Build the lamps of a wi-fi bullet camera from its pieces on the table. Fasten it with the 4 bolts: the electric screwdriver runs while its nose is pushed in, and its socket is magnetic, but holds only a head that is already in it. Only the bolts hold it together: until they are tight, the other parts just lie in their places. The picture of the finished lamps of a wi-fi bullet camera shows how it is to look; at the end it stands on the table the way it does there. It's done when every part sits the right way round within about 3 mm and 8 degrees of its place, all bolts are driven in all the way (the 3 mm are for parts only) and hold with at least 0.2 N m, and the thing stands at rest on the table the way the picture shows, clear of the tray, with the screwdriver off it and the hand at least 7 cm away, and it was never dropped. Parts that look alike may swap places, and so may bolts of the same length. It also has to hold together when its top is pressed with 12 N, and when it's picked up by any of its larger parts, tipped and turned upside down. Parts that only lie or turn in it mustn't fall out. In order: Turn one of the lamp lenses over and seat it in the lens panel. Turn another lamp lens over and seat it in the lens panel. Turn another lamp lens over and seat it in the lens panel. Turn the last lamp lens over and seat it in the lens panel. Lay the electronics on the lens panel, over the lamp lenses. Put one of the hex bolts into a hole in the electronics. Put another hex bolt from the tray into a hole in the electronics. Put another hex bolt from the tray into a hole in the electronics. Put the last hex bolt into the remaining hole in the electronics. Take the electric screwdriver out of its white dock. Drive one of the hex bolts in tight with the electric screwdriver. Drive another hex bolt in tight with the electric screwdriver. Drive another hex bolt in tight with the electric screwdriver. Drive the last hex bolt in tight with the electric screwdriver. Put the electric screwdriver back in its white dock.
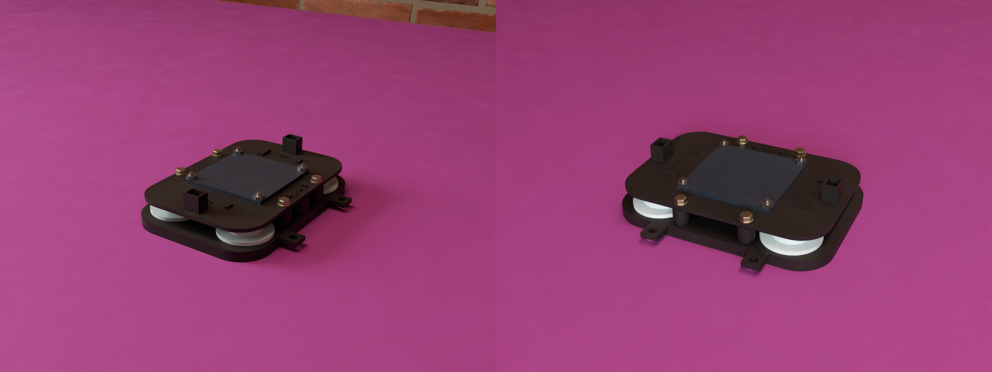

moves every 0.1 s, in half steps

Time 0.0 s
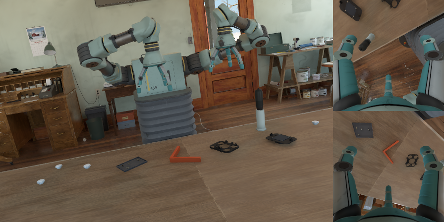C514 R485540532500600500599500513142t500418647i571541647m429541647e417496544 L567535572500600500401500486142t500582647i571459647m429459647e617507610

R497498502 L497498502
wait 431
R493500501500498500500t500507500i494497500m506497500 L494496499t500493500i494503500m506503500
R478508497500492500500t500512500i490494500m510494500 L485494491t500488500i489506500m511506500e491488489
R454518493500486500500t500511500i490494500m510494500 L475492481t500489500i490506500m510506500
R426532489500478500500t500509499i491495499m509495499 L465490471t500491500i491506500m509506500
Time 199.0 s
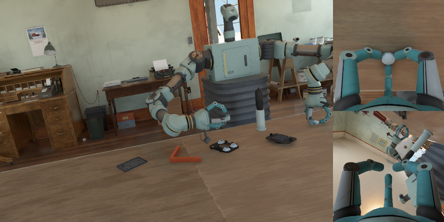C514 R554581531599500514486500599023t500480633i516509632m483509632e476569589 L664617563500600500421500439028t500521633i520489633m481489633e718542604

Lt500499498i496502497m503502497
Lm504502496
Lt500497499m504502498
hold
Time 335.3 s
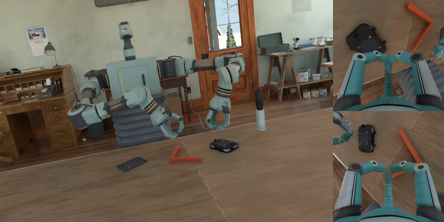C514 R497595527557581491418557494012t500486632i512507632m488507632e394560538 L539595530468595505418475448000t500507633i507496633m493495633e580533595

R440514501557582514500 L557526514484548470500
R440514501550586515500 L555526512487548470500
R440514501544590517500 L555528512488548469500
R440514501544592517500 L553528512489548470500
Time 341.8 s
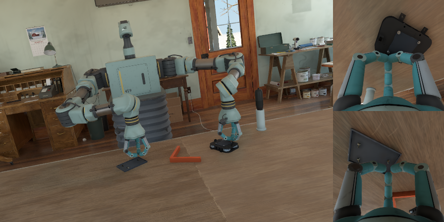C514 R452611527500600500583500555012t500486632i512507632m488507632e382555538 L556611533500600500400500498000t500507633i507496633m493495633e581534597

hold
hold
hold
hold
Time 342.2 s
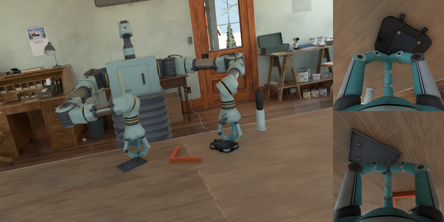C514 R452611527500600500583500555012t500486632i512507632m488507632e382555538 L556611533500600500400500498000t500507633i507496633m493495633e581534597

Lt500498499
hold
hold
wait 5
L500496503
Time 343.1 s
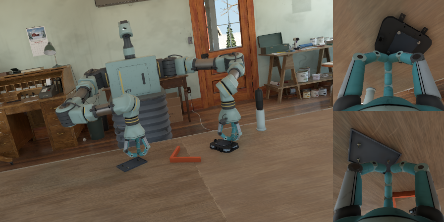C514 R452611527500600500583500555012t500486632i512507632m488507632e382555538 L556611533500600500400500498000t500507633i507496633m493495633e581534597

L498492504
hold
hold
Li497503497
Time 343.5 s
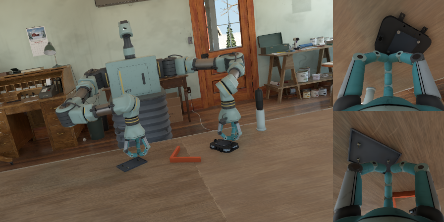C514 R452611527500600500583500555012t500486632i512507632m488507632e382555538 L556611534500600500400500498000t500507633i507496633m493495633e581534597

hold
L498498501
L498500501t500497498i497502498
L498504501
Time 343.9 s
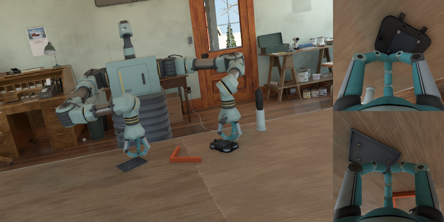C514 R452611527500600500583500555012t500486632i512507632m488507632e382555538 L556611534500600500400500498000t500507633i507496633m493495633e581534597

hold
L498502501
hold
hold
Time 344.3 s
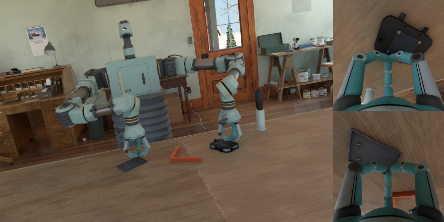C514 R452611527500600500583500555012t500486632i512507632m488507632e382555538 L556612534500600500400500498000t500507633i507496633m493495633e581534597

Lm503502498
hold
hold
hold
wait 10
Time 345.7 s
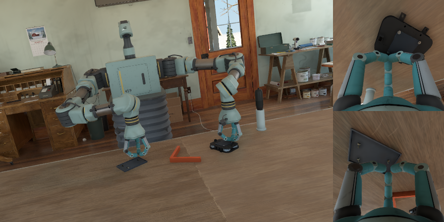C514 R452611527500600500583500555012t500486632i512507632m488507632e382555538 L556612534500600500400500498000t500507633i507496633m493495633e581534597

Lm503503498
Li496501498
hold
Lm503502498
hold
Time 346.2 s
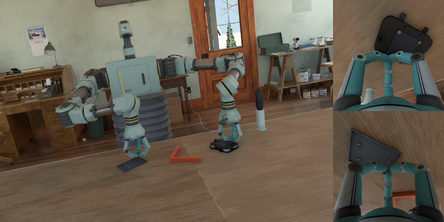C514 R452611527500600500583500555012t500486632i512507632m488507632e382555538 L556612534500600500400500498000t500507633i507496633m493496633e581534597

L497498502
L497502502
Li497502497
L498502501
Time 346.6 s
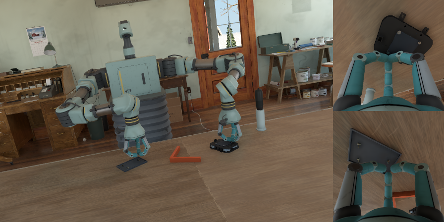C514 R452611527500600500583500555012t500486632i512507632m488507632e382555538 L556613534500600500400500498000t500507633i507495633m493496633e581534597

hold
hold
hold
hold
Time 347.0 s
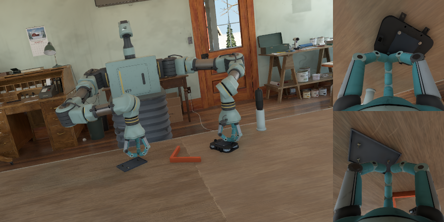C514 R452611527500600500583500555012t500486632i512507632m488507632e382555538 L556613534500600500400500498000t500507633i507495633m493496633e581535597

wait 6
Li497503498
hold
Lt500498499i498502499m502501499
Lt500499500i499500500m501500500
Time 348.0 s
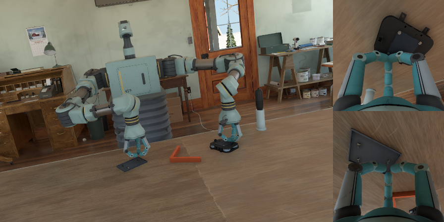C514 R452611527500600500583500555012t500486632i512507632m488507632e382555538 L556613534500600500400500498000t500507633i507496633m493496633e581535597

Lt500501500i501499500m499500500
Lt500503500i502498500m498499500
Lt500504500i503498500m496498500
Lt500506500i504497500m495497500
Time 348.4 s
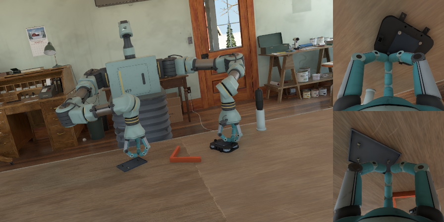C514 R452611527500600500583500555012t500486632i512507632m488507632e382555538 L556613534500600500400500498004t500509633i509494633m491495633e581535597

hold
hold
Li501500500
hold
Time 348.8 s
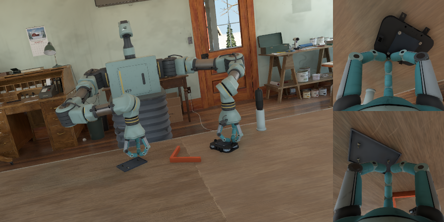C514 R452611527500600500583500555012t500486632i512507632m488507632e382555538 L556613534500600500400500498012t500514633i512492633m488493633e581535597

Li500501499
hold
hold
hold
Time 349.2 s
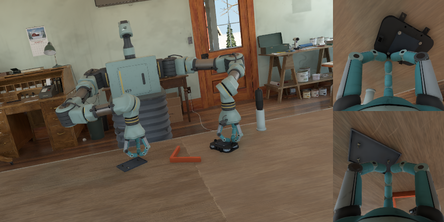C514 R452611527500600500583500555012t500486632i512507632m488507632e382555538 L556613534500600500400500498012t500514633i512493632m487493633e581535597

hold
hold
hold
hold
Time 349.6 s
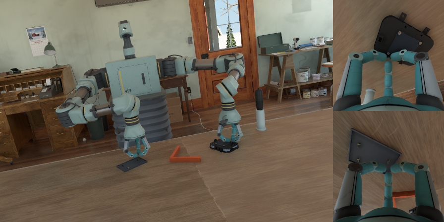C514 R452611527500600500583500555012t500486632i512507632m488507632e382555538 L556613534500600500400500498012t500514633i512493632m487493633e581535597

hold
hold
hold
hold
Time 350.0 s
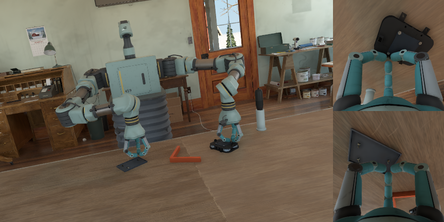C514 R452611527500600500583500555012t500486632i512507632m488507632e382555538 L556613534500600500400500498012t500514633i512493632m487493633e581535597

hold
hold
hold
hold
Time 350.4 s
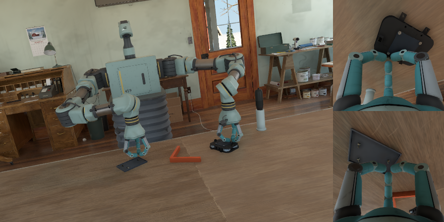C514 R452611527500600500583500555012t500486632i512507632m488507632e382555538 L556613534500600500400500498012t500514633i512493632m487493633e581535597

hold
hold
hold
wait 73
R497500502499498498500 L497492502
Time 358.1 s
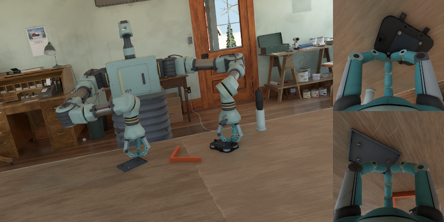C514 R452611527500600500583500555012t500486632i512507632m488507632e382555538 L556613534500600500400500498012t500514633i512493632m487493633e581535597

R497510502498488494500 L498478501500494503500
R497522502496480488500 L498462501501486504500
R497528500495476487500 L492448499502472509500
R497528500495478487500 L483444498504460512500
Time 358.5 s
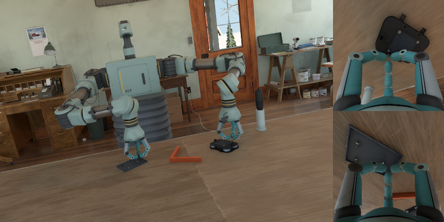C514 R452614527504600499579497561012t500486632i512507632m488507632e380558539 L556609533498600500400498492012t500514633i512493632m487493633e582533598

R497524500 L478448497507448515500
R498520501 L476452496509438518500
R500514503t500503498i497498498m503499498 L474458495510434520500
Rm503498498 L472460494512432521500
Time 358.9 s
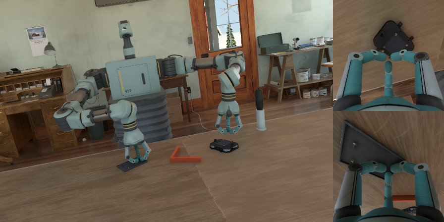C514 R452618527508600498575496566011t500486632i511507632m488507632e378561540 L553602533489599502408491463012t500514633i512493632m487493633e582532598

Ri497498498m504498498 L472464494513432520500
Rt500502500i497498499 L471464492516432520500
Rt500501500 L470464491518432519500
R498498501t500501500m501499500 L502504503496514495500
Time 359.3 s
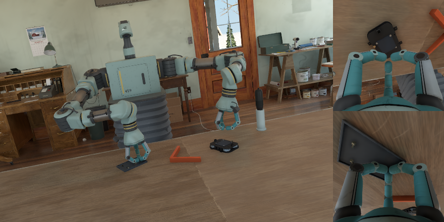C514 R452618527508600498575495566004t500490631i508505630m492505630e378561540 L548596532477597504429486431012t500514633i512493632m487493633e581532597

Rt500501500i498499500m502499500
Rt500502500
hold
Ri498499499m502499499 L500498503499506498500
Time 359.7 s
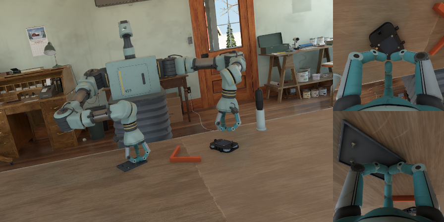C514 R452618527508600498575495566002t500491631i507504630m493504630e378561540 L550598532482598503419487443012t500514633i512493632m487493633e582532598

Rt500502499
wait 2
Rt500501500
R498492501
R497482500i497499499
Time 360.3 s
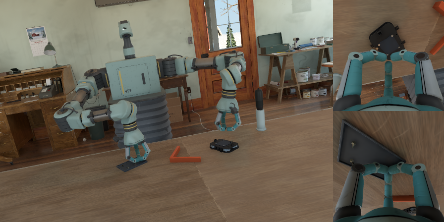C514 R452618527508600498575496566001t500492631i507504630m493504630e378561540 L550599532482598503418487444012t500514633i512493632m487493633e582532598

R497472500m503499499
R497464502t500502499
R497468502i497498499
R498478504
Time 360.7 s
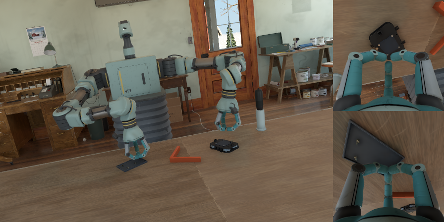C514 R452614527508600497575496566000t500492631i507504631m493504631e378558539 L550599532482598503418487444012t500514633i512493632m487493633e582532598

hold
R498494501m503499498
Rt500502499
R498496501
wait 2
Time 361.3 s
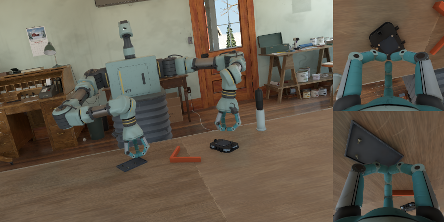C514 R452612527508600498575496566000t500492632i507504631m493503631e378558539 L550599532482598503418487444012t500514633i512493632m487493633e582532598

Rt500502499
hold
Ri497498498
Rm504499498
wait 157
R498492501500496500500 L497494502501496502500
R498480501498486501500 L492488499504484505500
R498466501498474501500m503499498 L485480497509468508500
R497456500498456504500t500499499i500500499m500500499 L476472496514452515500
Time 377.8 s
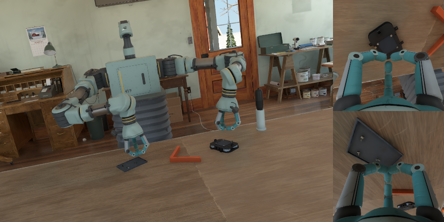C514 R452610527508600498569496572000t500492632i507504631m493503631e378556538 L549597532479598504424486436012t500514633i512493632m487493633e581532597

R496460495498442507500t500496501i503502501m497503501 L471466495518440516500
R494474489498432507500t500494501i505503501m495503501 L469462496520434520500
R493490485498428507500 L469462496523432520500
R491502482499428508500i503502501m497502501 L468462495526432520500
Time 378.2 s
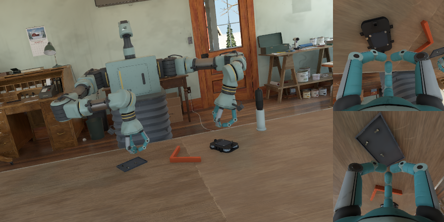C514 R451606525505600499541499591011t500486633i511506632m489506632e379548536 L545592531468595505452489413012t500514633i512493632m487493633e581532597

R490506480499426508500 L468462492528432519500
R490508480501426507500 L467462493530432519500
R492514483501432504500 L467462493532434518500
R493522488501448504500 L468464495535434519500
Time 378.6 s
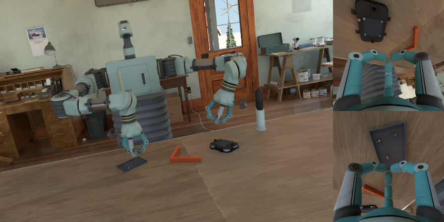C514 R450608522501600500504500600012t500486633i512507633m488507633e380544535 L540586530456590507487501401012t500514633i512493632m487493633e580533595

R493528495500466503500 L468464492536436517500
L468464492538438519500
R497512502 L469464493536442517500
L474470495532452515500
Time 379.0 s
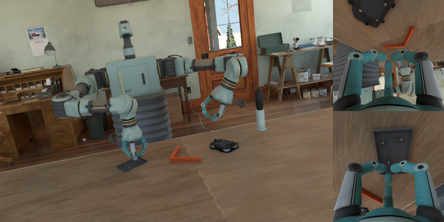C514 R449611522500600500493500600012t500486633i512507633m488507633e381545535 L535582528447584508515518403012t500514633i512493632m487493633e579534594

L480476498524464512500
L486486498515478506500
L493492501
hold
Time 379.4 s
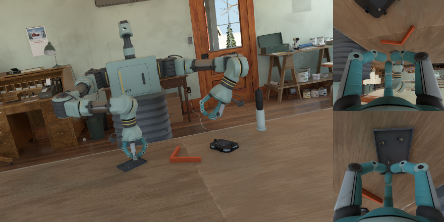C514 R449612522500600500493500600012t500486633i512507633m488507633e381545535 L533579528442581508529530409012t500514633i512493632m487493633e579534593

hold
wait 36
R498504501
R497516502500498500500
R498526504500496500500
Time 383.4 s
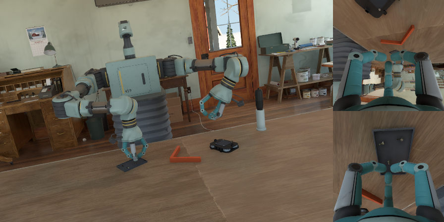C514 R449613522500600500492500600012t500486633i512507633m488507633e381545535 L533579528442581508529530409012t500514633i512493632m487493633e579534593

R498528504
R500524503
R500520503
R498516501
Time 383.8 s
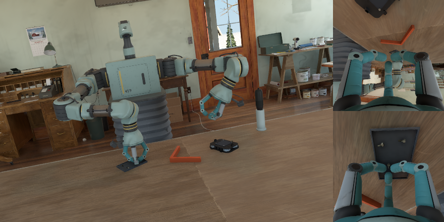C514 R449617522500600500491500600012t500486633i512507633m488507633e381548536 L533579528442581508529530409012t500514633i512493632m487493633e579534593

R498510501
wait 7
Ri501500500
Rt500499501m500499500
hold
hold
hold
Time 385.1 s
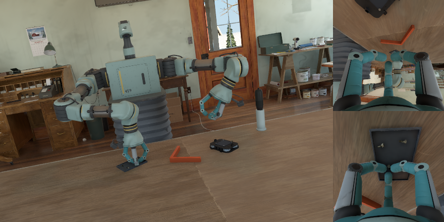C514 R450618522500600500491500600012t500487633i512507632m488506633e381549536 L533579528442581508529530409012t500514633i512493632m487493633e579534593

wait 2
Rt500499502m500500501
hold
Rm500501501
hold
Rt500498501
Rt500501500i499500500m501500499
Rt500503498i496498498m504498497
Rt500504498i495497497m505497497
hold
Rm503498499
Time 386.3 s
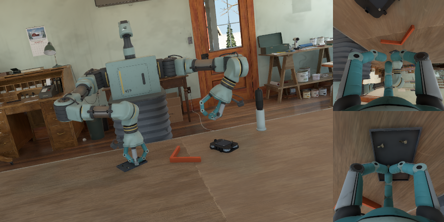C514 R450618522500600500491500600003t500490631i508505630m492504630e381549536 L533579528442581508529530409012t500514633i512493632m487493633e579534593

Rt500501500
Rt500501500i499499500
R497488502t500502500i498499500m502499500
R498476501
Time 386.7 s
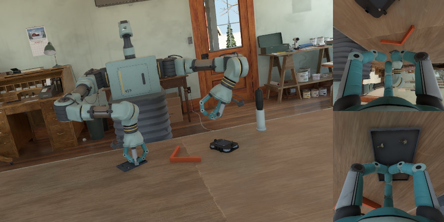C514 R449618522500600500491500600001t500491631i508504630m493504630e381549536 L533579528442581508529530409012t500514633i512493632m487493633e579534593

R498464501m502499499
R500460503t500502499i497499499m503499499
R500468503
hold
